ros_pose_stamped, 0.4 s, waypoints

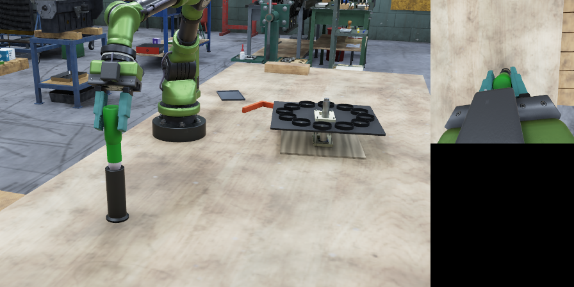R 86 -579 209, 8 -46 -89, -98 -17 1, 36. Camera 563 -1418 504, -28 90 -33, 95 30 1
pose: {position: {x: 0.0857, y: -0.5792, z: 0.2093}, orientation: {x: 0.745, y: -0.623, z: 0.181, w: 0.156}}
gripper: {position: 0.0362}

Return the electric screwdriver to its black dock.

pose: {position: {x: 0.0856, y: -0.5799, z: 0.2048}, orientation: {x: 0.745, y: -0.623, z: 0.181, w: 0.156}}
gripper: {position: 0.0265}
